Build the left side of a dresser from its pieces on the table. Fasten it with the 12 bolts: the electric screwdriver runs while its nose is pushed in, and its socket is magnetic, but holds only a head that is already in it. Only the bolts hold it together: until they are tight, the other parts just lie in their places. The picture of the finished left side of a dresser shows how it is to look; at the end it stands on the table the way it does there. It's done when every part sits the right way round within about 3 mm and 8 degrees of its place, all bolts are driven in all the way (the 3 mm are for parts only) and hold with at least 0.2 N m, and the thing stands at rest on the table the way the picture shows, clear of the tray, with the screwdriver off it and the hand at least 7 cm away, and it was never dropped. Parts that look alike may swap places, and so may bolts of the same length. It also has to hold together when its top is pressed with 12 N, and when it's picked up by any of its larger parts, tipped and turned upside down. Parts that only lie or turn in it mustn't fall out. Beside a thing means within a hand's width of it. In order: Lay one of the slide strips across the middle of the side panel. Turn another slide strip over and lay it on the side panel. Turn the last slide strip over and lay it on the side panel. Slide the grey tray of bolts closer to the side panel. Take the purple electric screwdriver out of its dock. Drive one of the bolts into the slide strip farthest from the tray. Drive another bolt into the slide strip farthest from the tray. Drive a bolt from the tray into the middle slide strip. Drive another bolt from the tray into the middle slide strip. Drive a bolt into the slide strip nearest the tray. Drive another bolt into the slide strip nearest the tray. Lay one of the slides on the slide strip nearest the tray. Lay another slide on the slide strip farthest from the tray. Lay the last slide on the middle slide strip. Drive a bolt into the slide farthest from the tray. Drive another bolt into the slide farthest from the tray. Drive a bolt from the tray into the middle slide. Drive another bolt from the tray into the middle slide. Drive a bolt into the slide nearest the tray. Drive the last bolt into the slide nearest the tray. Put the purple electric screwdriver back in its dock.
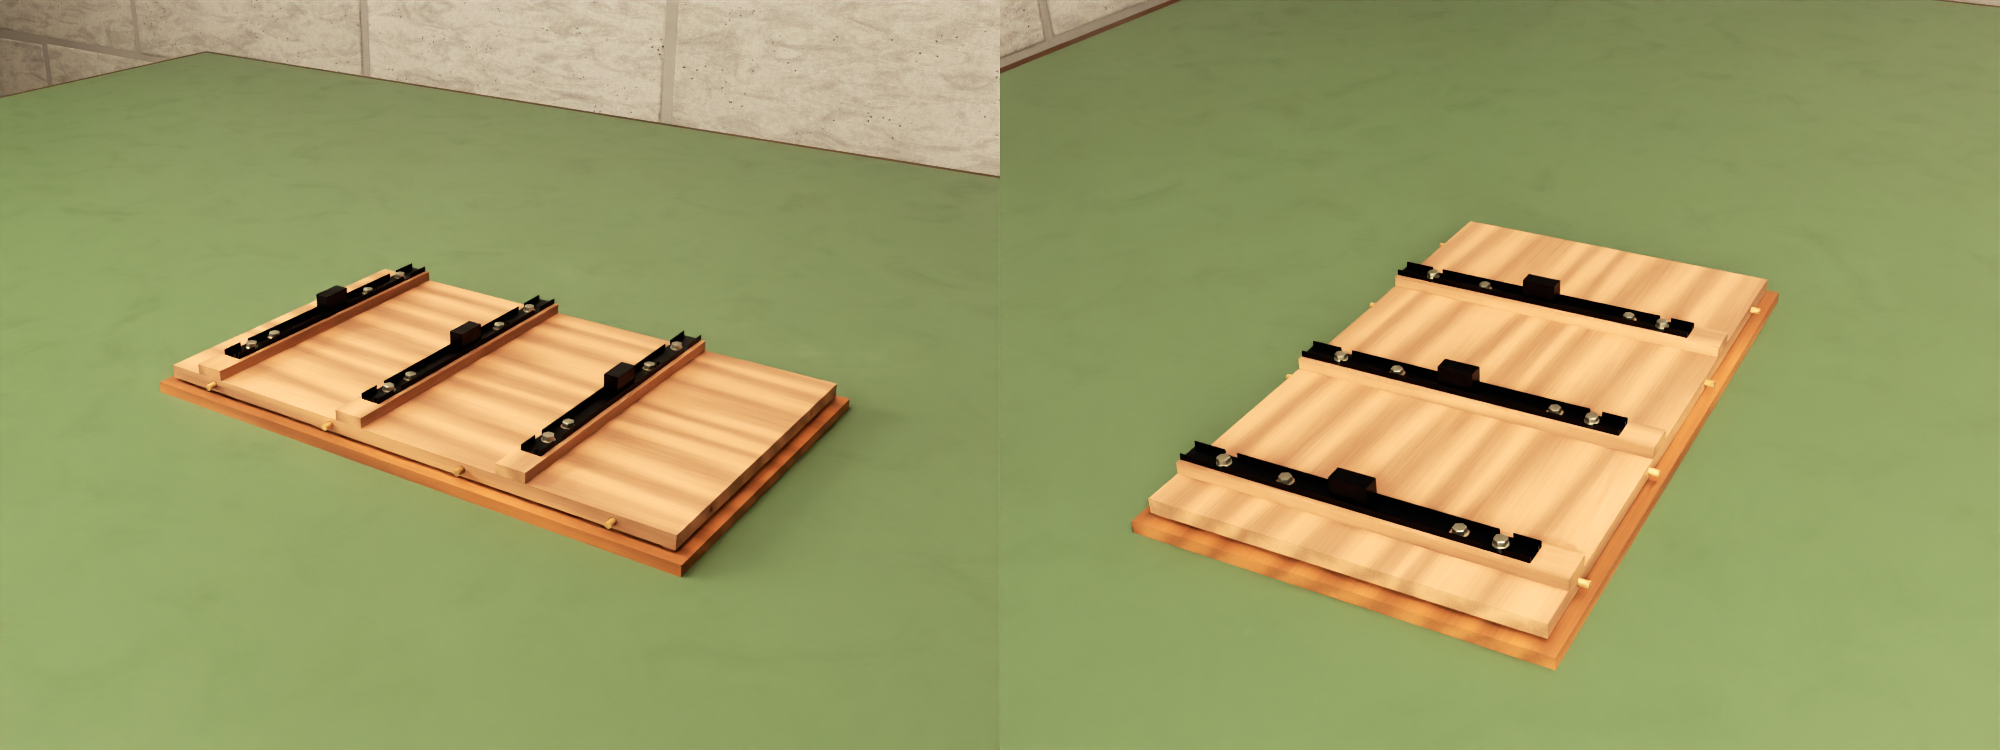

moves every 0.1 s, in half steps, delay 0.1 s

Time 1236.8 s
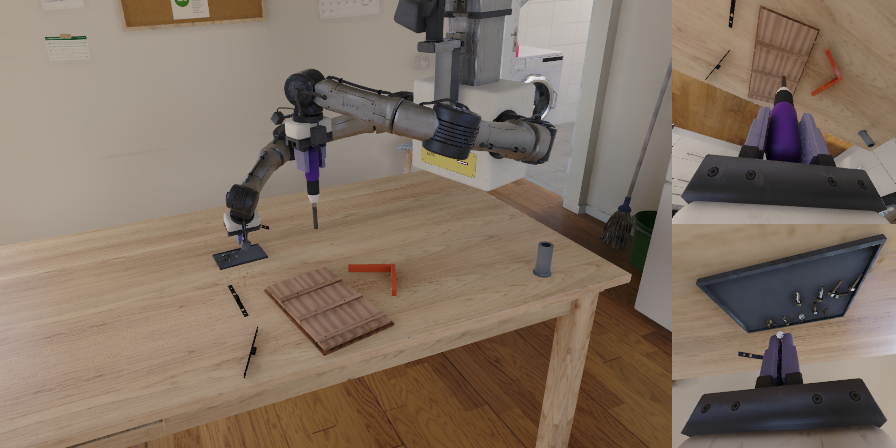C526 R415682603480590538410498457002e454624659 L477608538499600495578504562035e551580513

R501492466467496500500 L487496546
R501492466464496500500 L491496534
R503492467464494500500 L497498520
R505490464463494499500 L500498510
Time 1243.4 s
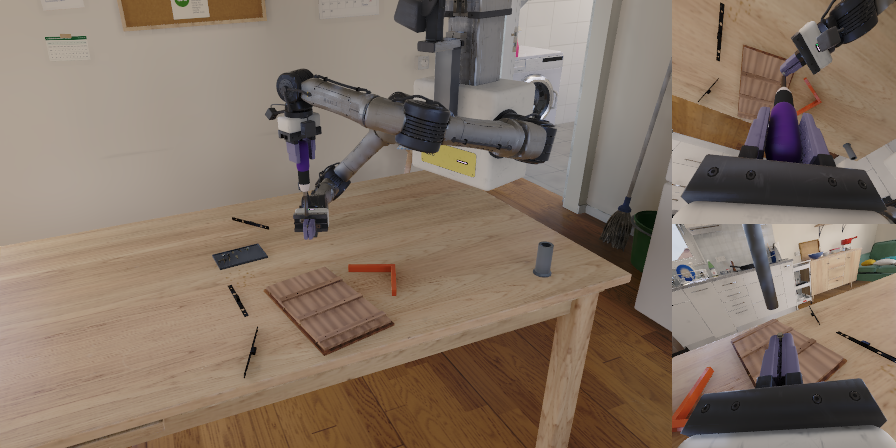C526 R471663564495497400400502505002e485675690 L470612564499600495578504562035e540581527

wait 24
L500500500
L500506497
L500512497
L500518497
L500518500
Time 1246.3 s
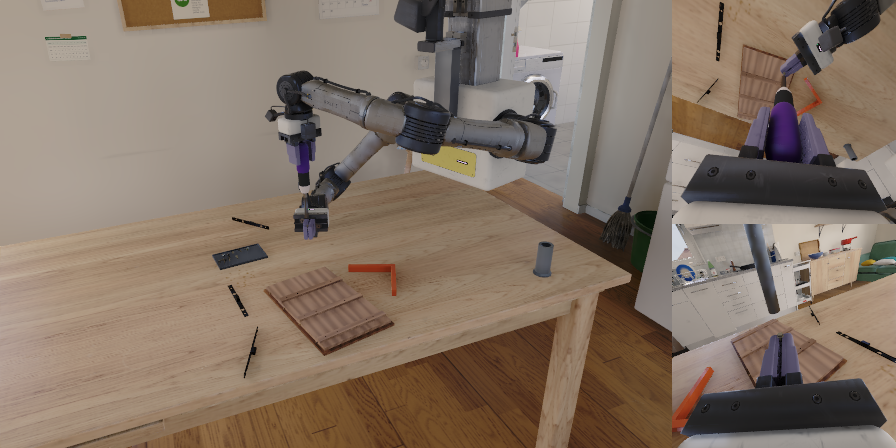C526 R471663564495497400400502505002e485675690 L470614563499600495578504562035e540582526

L500516500e502504497
L502514501
L500510500
L500508500
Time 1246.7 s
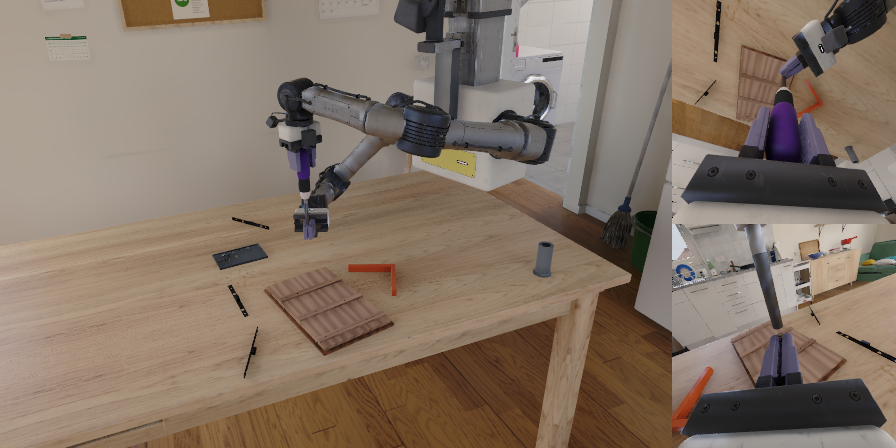C526 R471663564495497400400502505002e485675690 L470618563499600495578504562035e540584525

L498508499
L500508500
L500508500
L500510500
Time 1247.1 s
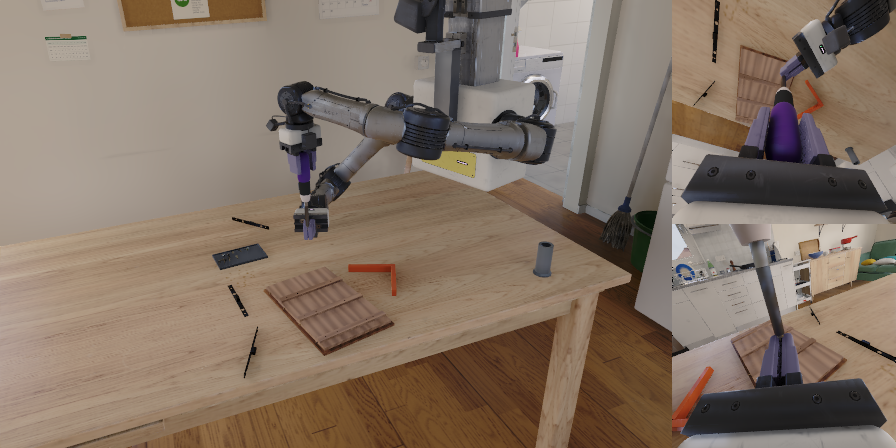C526 R471664564495498400400502505002e485675690 L470620563499600495578504562035e540584525

L500512500
L500510500
hold
hold
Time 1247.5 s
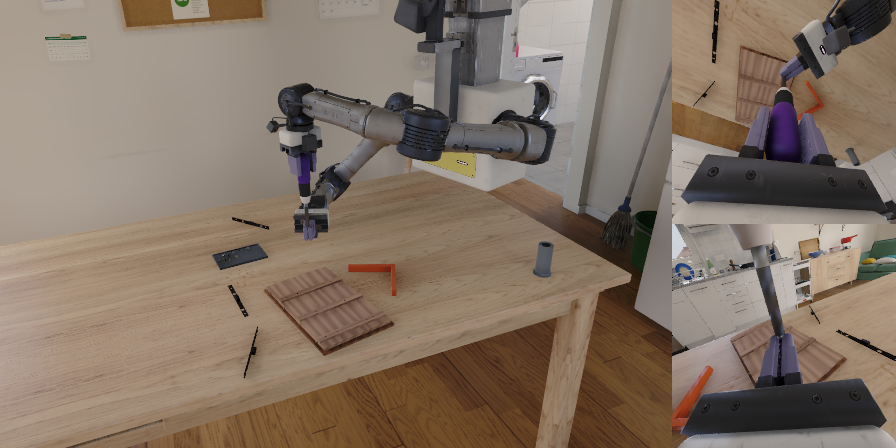C526 R471664564495498400400502505002e485675690 L470620563499600495578504562035e540585525

hold
L500504500
L500498500
L499496502
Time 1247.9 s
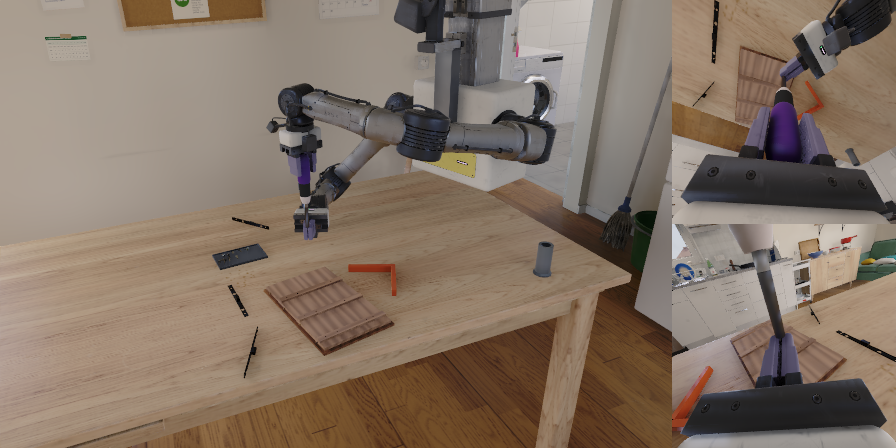C526 R471664564495498400400502505002e485675690 L470620563499600495578504562035e540585525

hold
hold
R500498500
hold
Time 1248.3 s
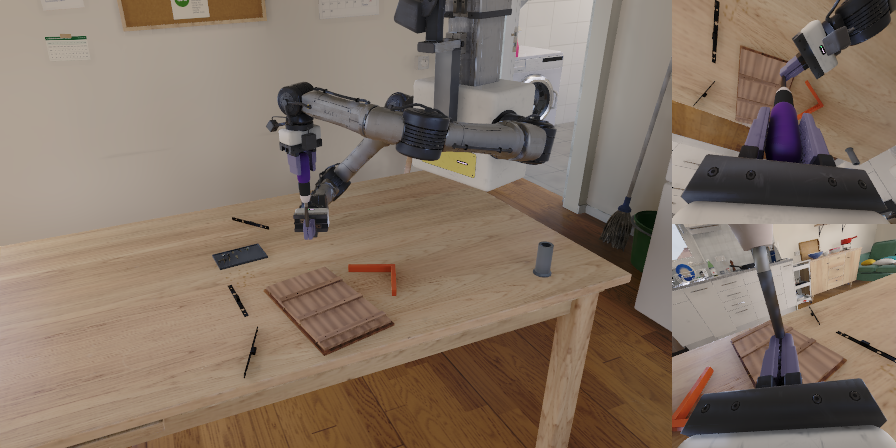C526 R471663564495498400400502505001e485675690 L470620563499600495578504562035e540585525

hold
hold
hold
hold
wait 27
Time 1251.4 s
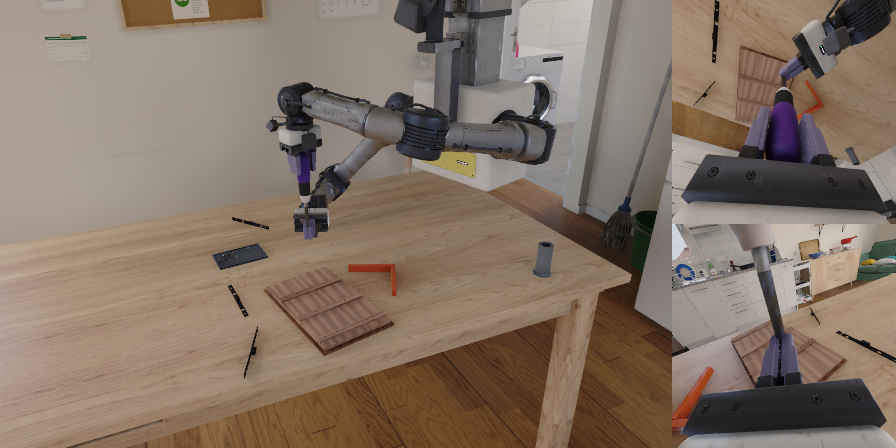C526 R471663564495498400400502505001e485675690 L470620564499600495578504562035e540585525

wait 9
R500498500500500500514
R500498500500500500512 L500500500
L500498500
hold
hold
hold
hold
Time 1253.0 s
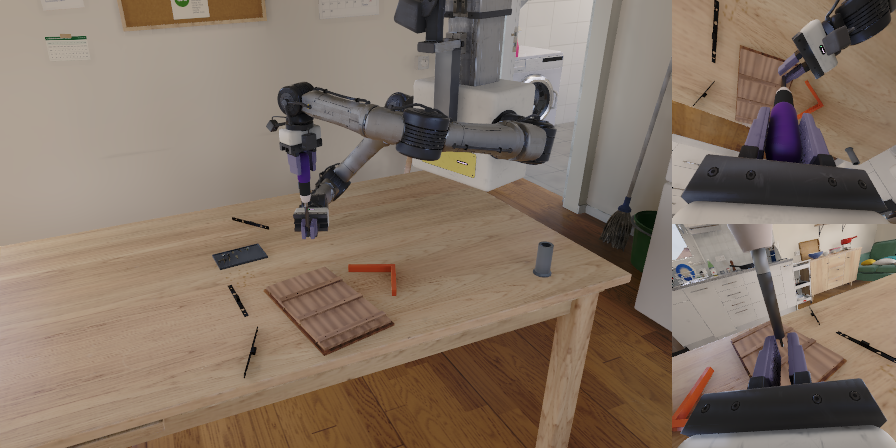C526 R471663564495498400400502505013e485675690 L470620564499600495578504562035e540585525

hold
L500496500
L501492498
L501484498
L501476496
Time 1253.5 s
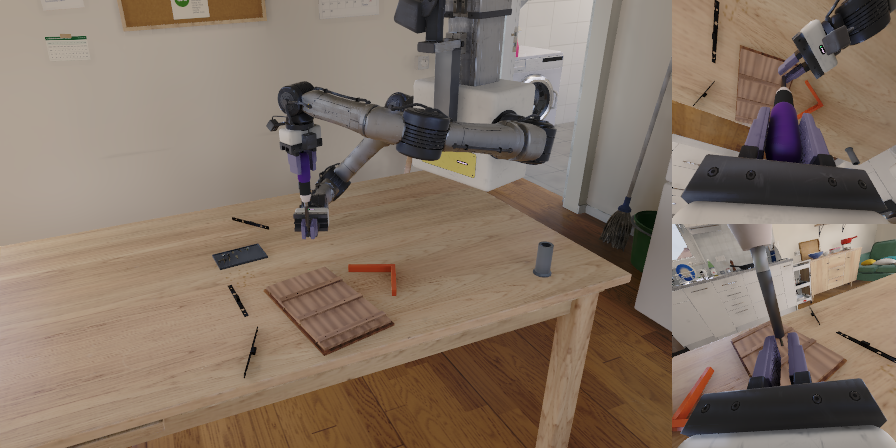C526 R471663564495498400400502505013e485675690 L470619563499600495578504562035e540584525

L504476488
L508484471
R497502500502500501515 L511496453e521496470
R493502502504498501500 L515510435
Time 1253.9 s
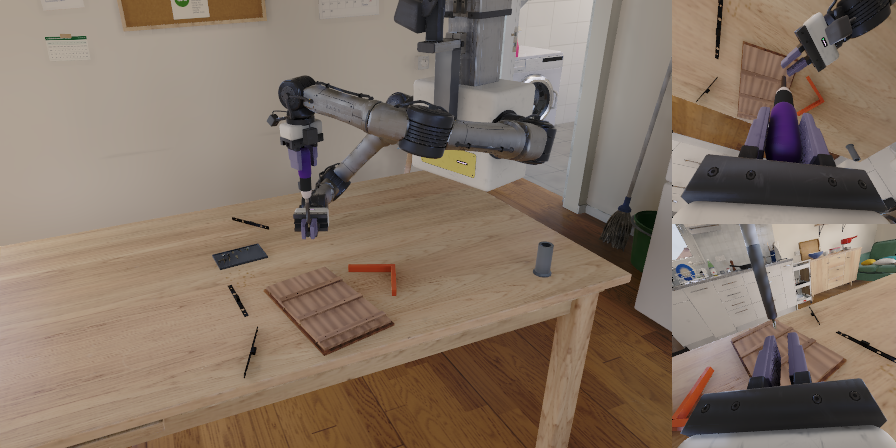C526 R471663565495498400400501505013e485675690 L472616558499600495578504562035e542583522

R486504505510498503500 L518520425
R477510510518496506500 L518528418
R469516514527494508500 L522530416e538518451
R460516519533492510500 L521530415
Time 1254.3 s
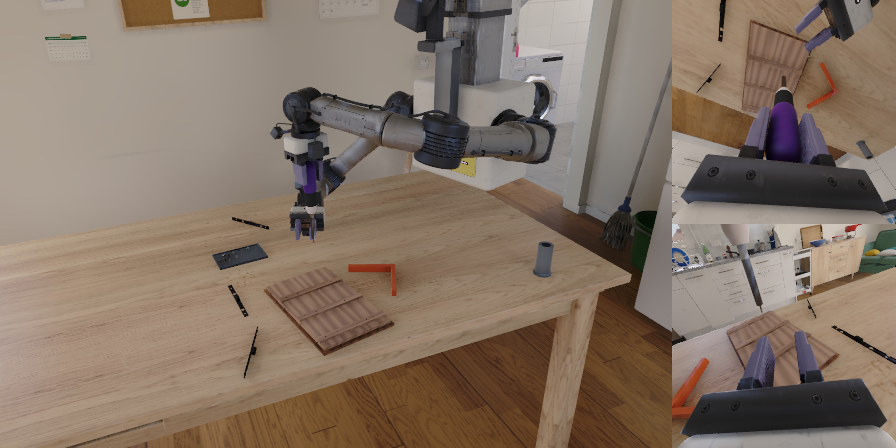C526 R466665567498511401400497502028e478666693 L476622541499600495578504562035e550587511

R458518521536492513500 L521528415
R457518522536492513500 L520530412
R457520522537492511500 L519532411e538518464
R458520521537492511500e472454496 L519532411
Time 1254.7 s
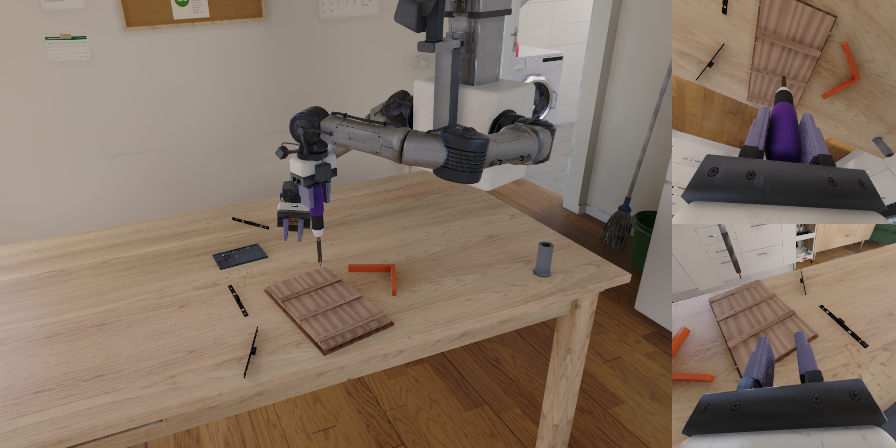C526 R457669572502536407401489494028e467650695 L480628522499600495578504562035e558591502

R457520520537492511500 L520532412
R457520520537492511500 L523536409
R456518521536492513500 L523534409
R454518520536492513500 L523534419e530516478
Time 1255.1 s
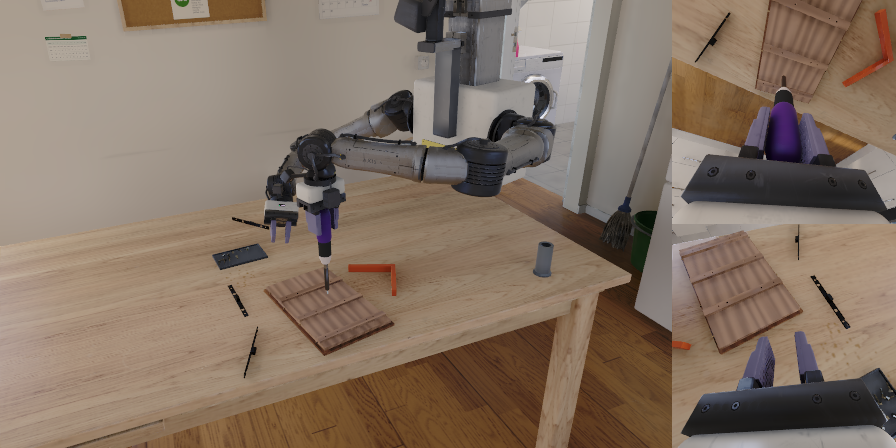C526 R447673577503560420403483484028e463643692 L485636502499600495578504562035e566597496

R454518520537492511500 L520532432
R454518520537492511500 L515528451
R454520523536492513500 L510522467
R456518524536492513500 L504516485
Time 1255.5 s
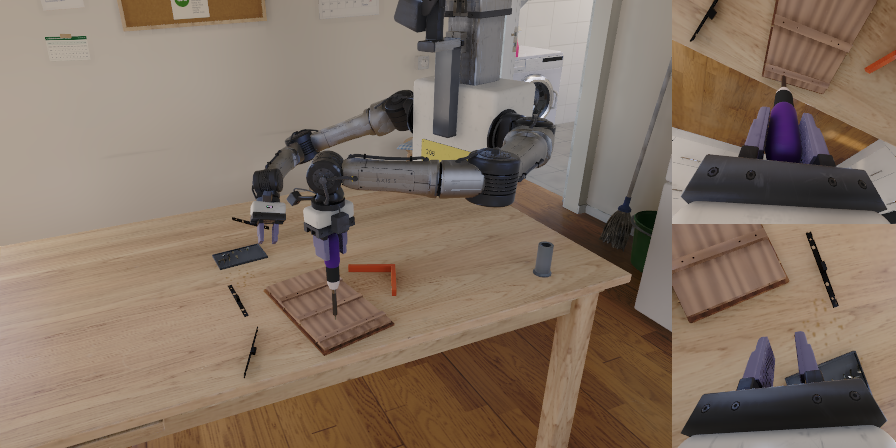C526 R438677582501579439406480473028e460638687 L488643491499600495578504562035e570600493

R457518522539492512500 L501512496
R454514520539494512500
R453512522536494513500
R454512523536492513500
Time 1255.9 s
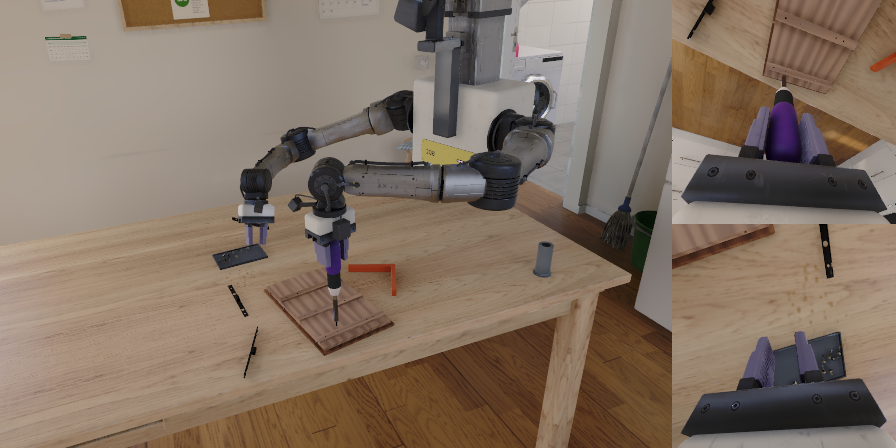C526 R428680587496593463409481463028e457634679 L488644490499600495578504562035e570601493

R454512523536492513500
R456512521536492513500
R456512521537492511500
R454512523537492511500
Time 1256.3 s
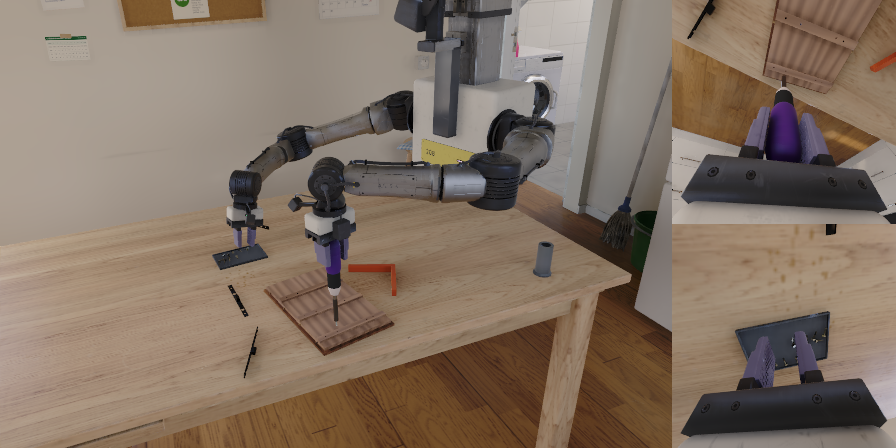C526 R418682592489599488414485452028e455631671 L488644491499600495578504562035e570601493

R454512523536494513500
R453512524536492513500
R455512526536492513500
R454510523536492513500
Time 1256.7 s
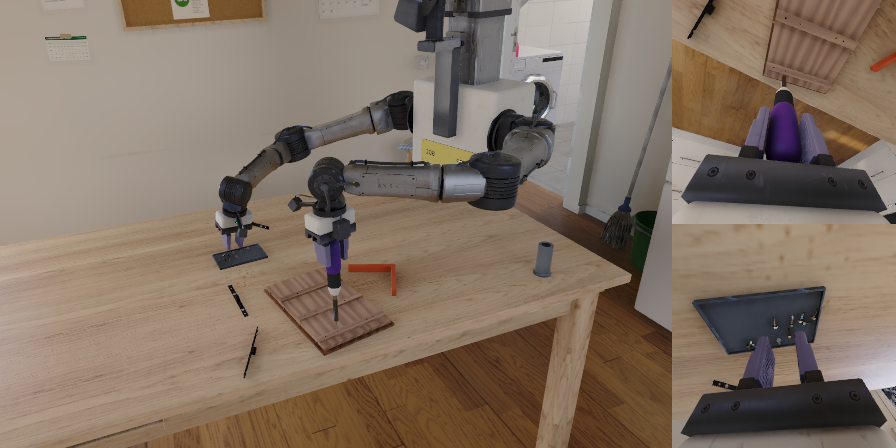C526 R408684597481597514418491444028e455629661 L488644491499600495578504562035e570601493

R457510520536492513500
R461508518531494512500
R468506515525494510500
R477504513518496506500
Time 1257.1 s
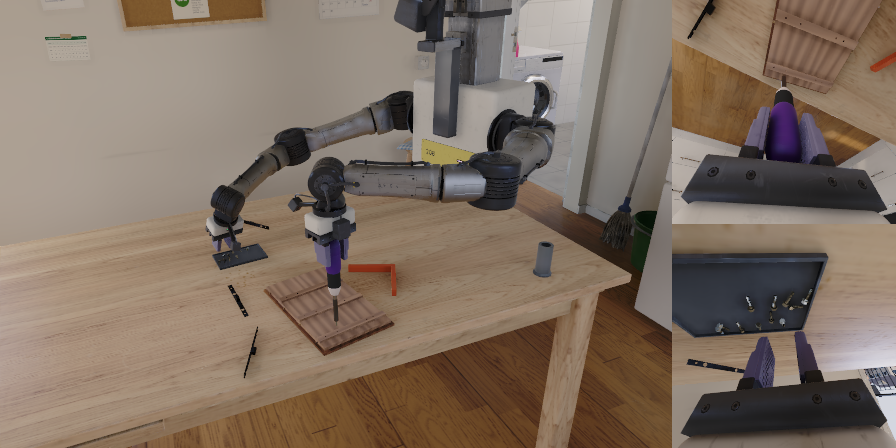C526 R399686601472590534421499439028e456628652 L488644491499600495578504562035e570601493

R488500506510498503500
R496500502
hold
hold
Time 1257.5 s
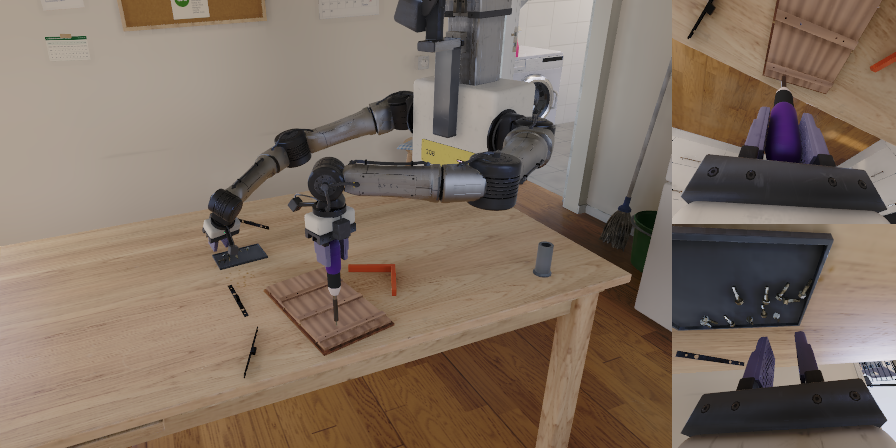C526 R398686602471588538422501438028e456628650 L488644491499600495578504562035e570601493

hold
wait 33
L500500500
L499504502
L500508503
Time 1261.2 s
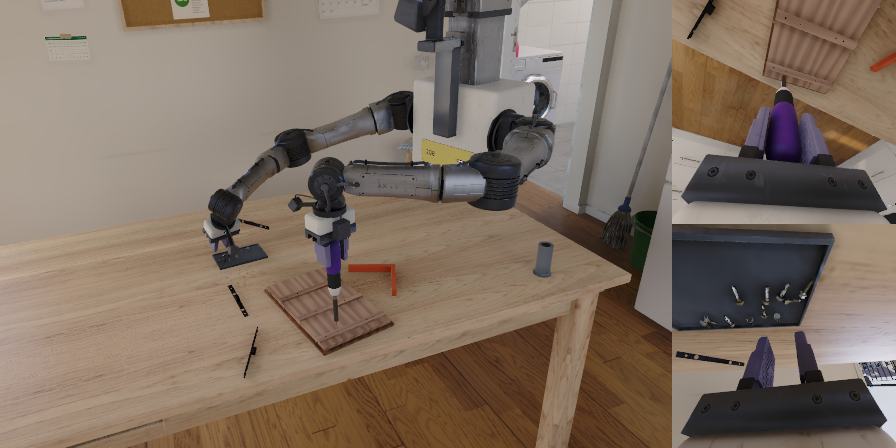C526 R398686602471588538422501438028e456628650 L488645491499600495578504562035e570601493

L502510504
L502510504
L499508504
L499506504
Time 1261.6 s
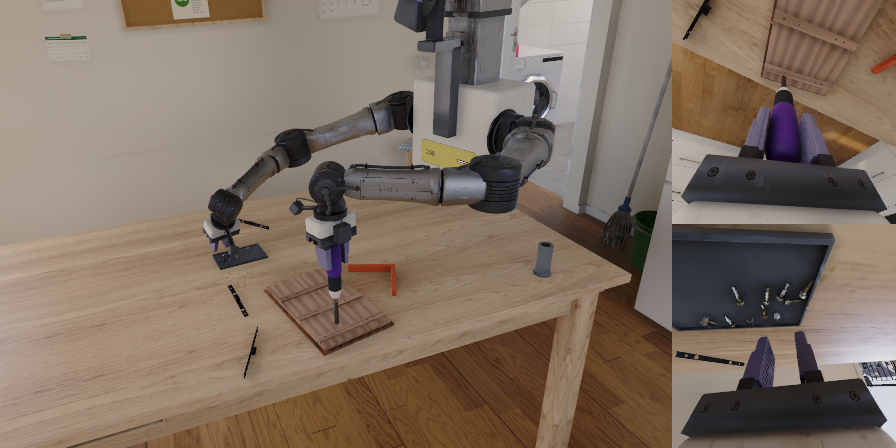C526 R398686602471588538422501438028e456628650 L489647492499600495578504562035e571602492

L500506503
L502506501
L500506500
L498506499
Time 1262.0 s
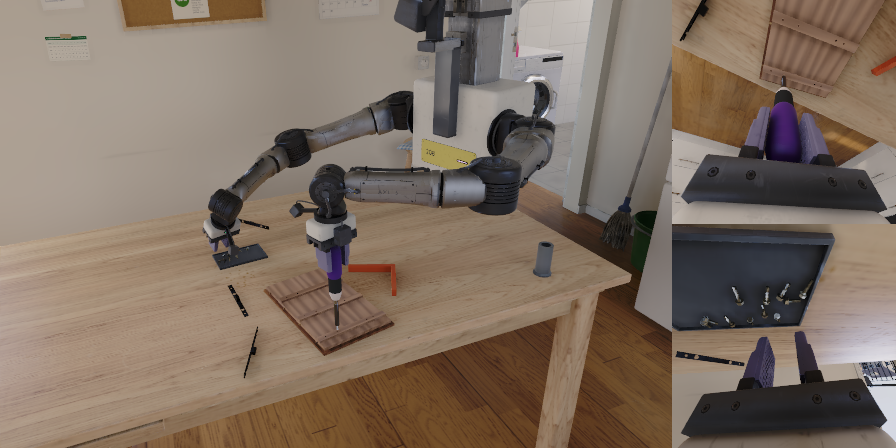C526 R398686602471588538422501438028e456628650 L489649492499600495578504562035e571603492

L498506499
L498506499
L500506500
L500506500
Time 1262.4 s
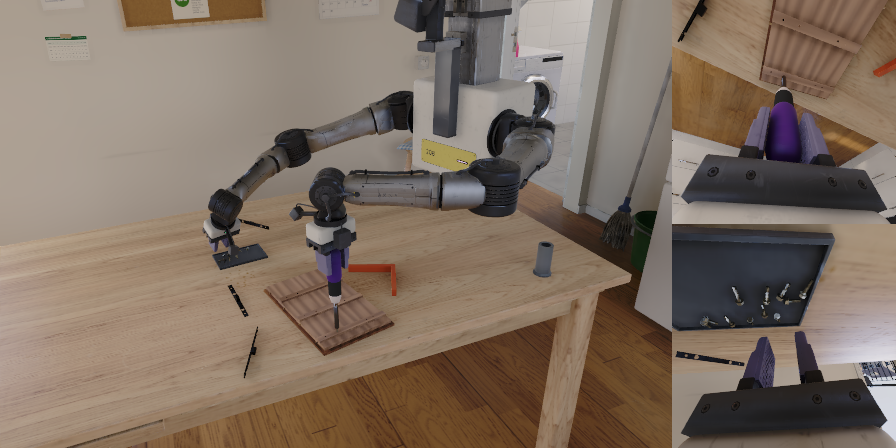C526 R398686602471588538422501438028e456628650 L489651492499600495578504562035e570604492

L500504500
L501504498
hold
hold
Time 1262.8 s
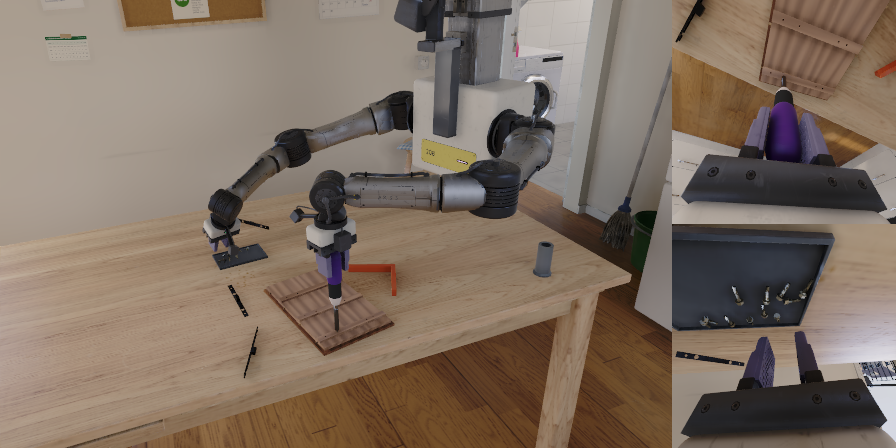C526 R398686602471588538422501438028e456628650 L489652492499600495578504562035e571605492

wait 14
L500500500
hold
hold
hold
hold
hold
hold
hold
hold
hold
hold
hold
L500500500
hold
L500498500
hold
L500500500
hold
hold
hold
hold
hold
hold
hold
hold
hold
hold
L501498498
hold
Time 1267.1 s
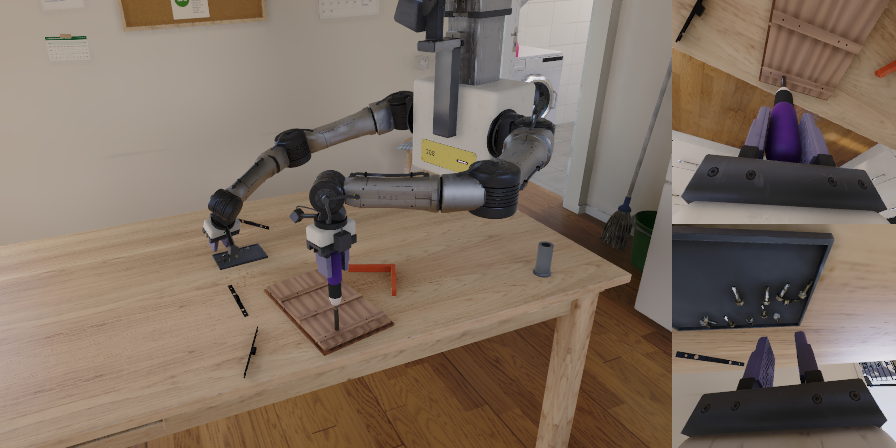C526 R398686602471588538422501438028e456628650 L489652492499600495578504562035e571605492

hold
L500500500
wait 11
L501504498
L501506498
L500508500
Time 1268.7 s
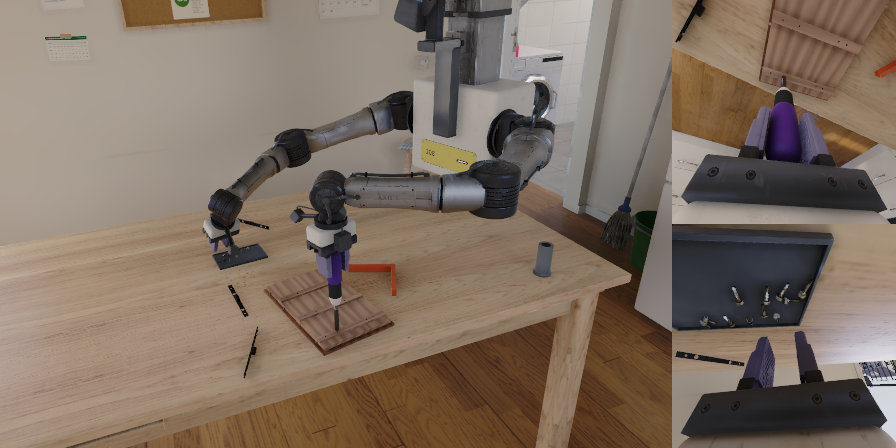C526 R398686602471588538422501438028e456628650 L489652492499600496578504562035e571605492

R500500500 L500508500
hold
L501508498
hold
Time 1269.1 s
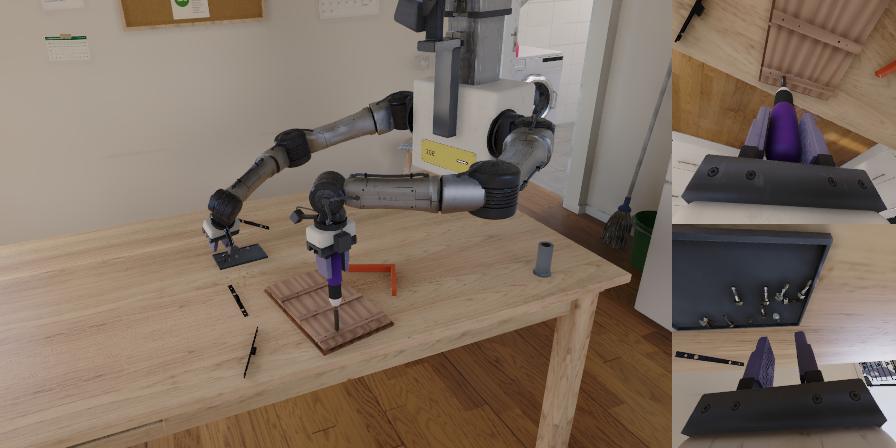C526 R398686602471588538422501438028e456628650 L489652492499600496578503562035e571605492

L502508501
L502508501
hold
hold
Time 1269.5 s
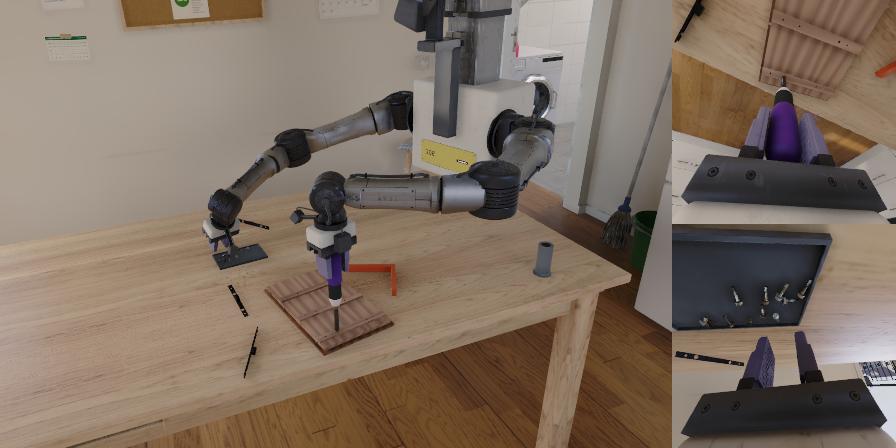C526 R398686602471588538422501438028e456628650 L489653492499600495578504562035e571605492

hold
Le499542502
Re497494500 L501508498
hold
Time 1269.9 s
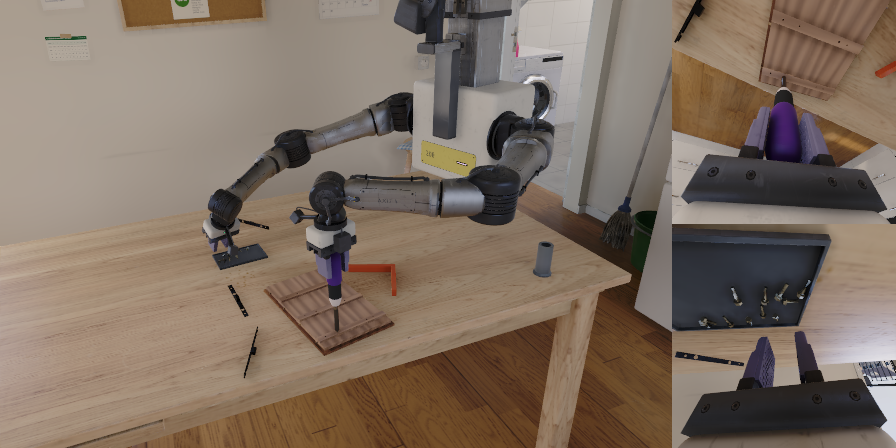C526 R398686602471588538422501438028e456628650 L489653492499600495578504562035e570610492

L501506498
hold
hold
L502508501
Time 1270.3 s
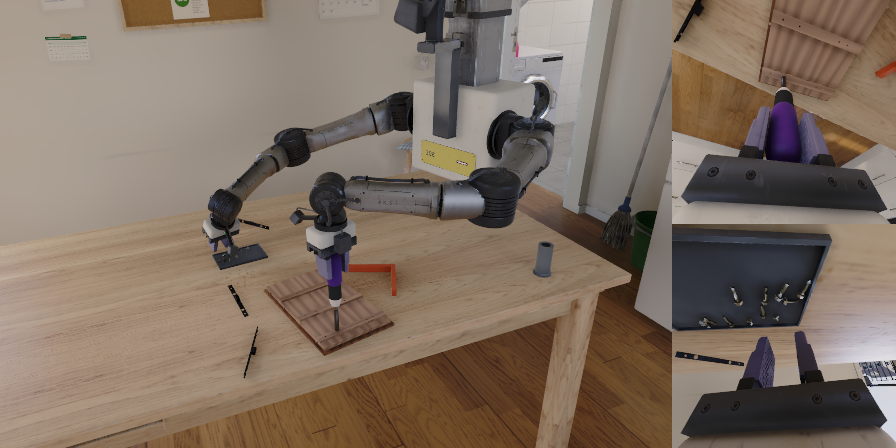C526 R398686602471588538422501438028e456627650 L489653492499600496578504562035e571609492

hold
hold
hold
hold
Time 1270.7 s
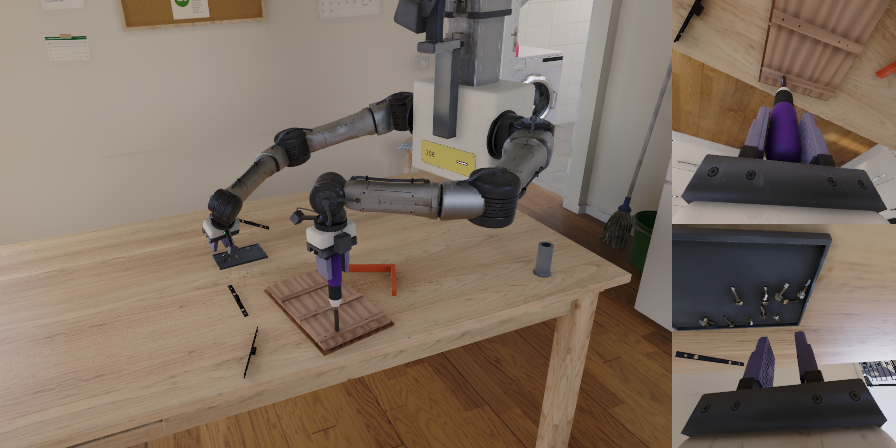C526 R398686602471588538422501438028e456627650 L489653492499600495578504562035e571609492

L501508498
hold
hold
L502508501
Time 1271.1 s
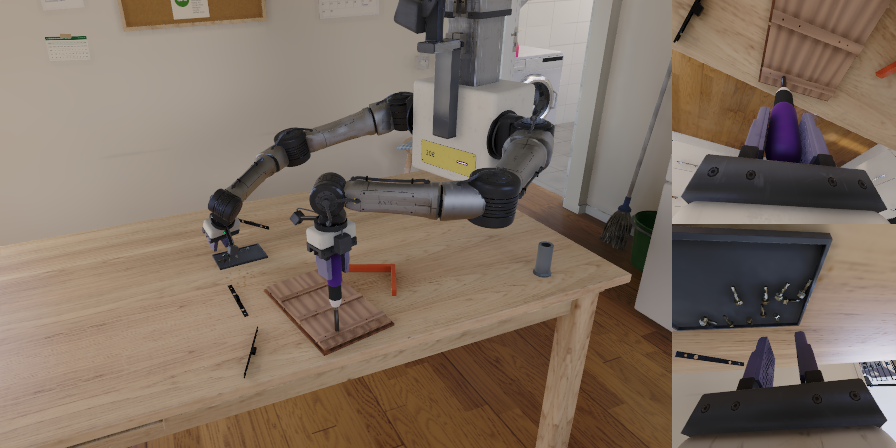C526 R398686602471588538422501438028e456627650 L489653492499600496578504562035e571609492

R500500500500500500480
R502502501500502500500 L500510500
R503506502500504500500
R504510505500506500500
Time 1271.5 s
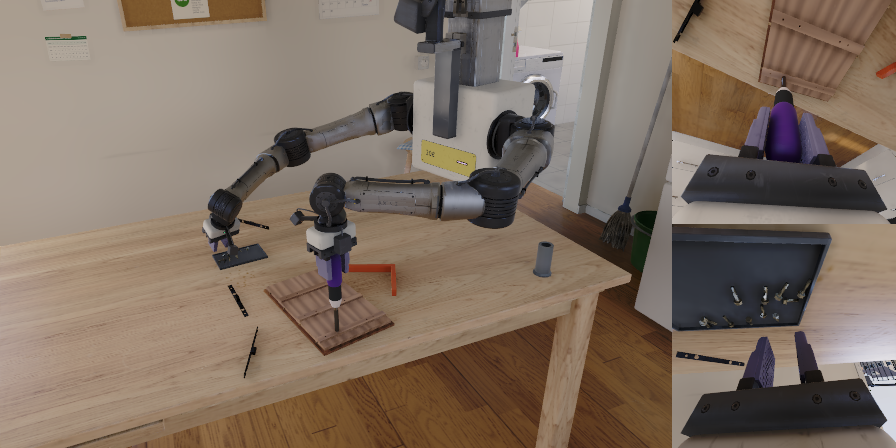C526 R398686602471588539421501439028e456627650 L489654492499600495578503562035e570610492

R505512506500508500500
R504512505500506500500
R503510502500506500500 L503510500
R502510501
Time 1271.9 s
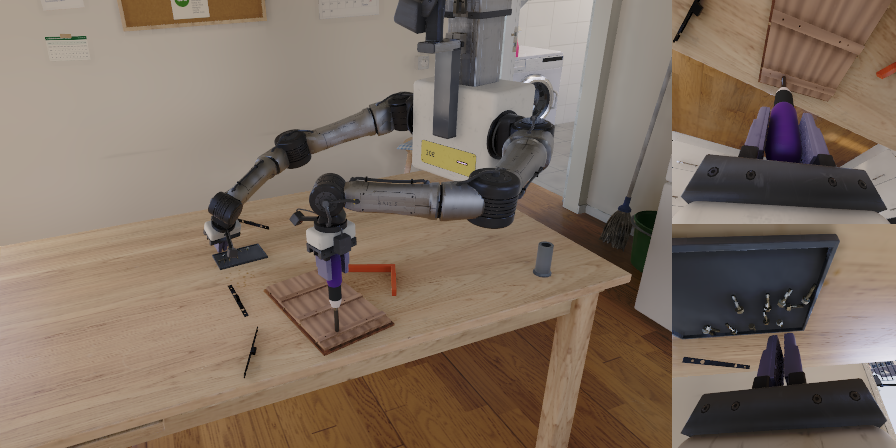C526 R399688603473588540418501443006e456629649 L489654492499600495578504562035e571610492

R500510500
R500512500
R502512501
R503512502 L500510500
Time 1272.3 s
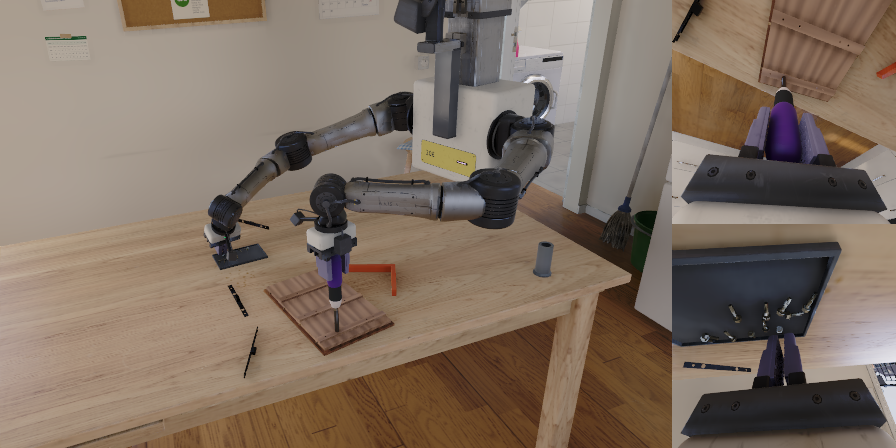C526 R399691603473588540417501444006e457630648 L489654492499600496578504562035e571610492

R503510502
R502508501
R502500501
hold
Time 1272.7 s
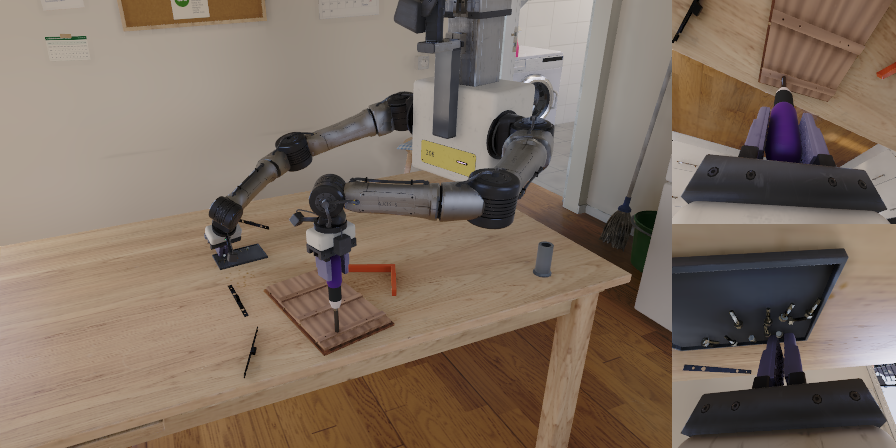C526 R399691603473588540417501444006e457631648 L488654492499600495578503562035e570610493

hold
hold
hold
hold
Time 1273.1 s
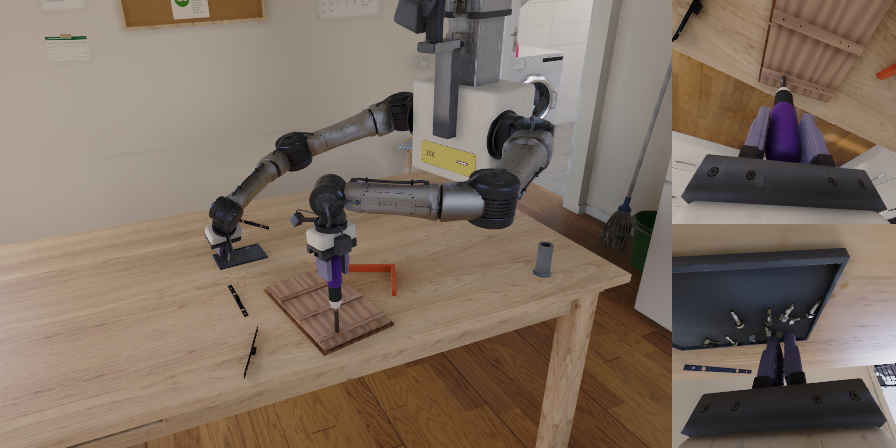C526 R399691603473588540417501444006e457631648 L489654492499600496578503562035e571610492

hold
R500500500500500500497
L502510501
hold
hold
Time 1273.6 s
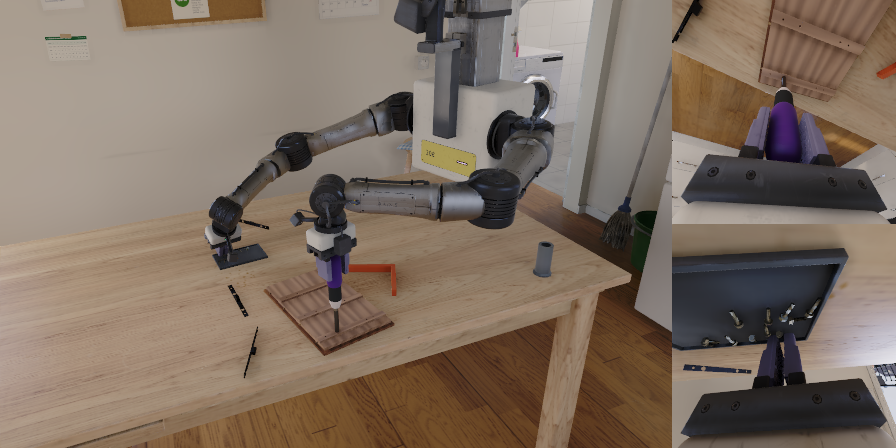C526 R399691603473588540417500444002e457630648 L489654492499600495578504562035e571610492

hold
hold
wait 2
R502496501
R500486503
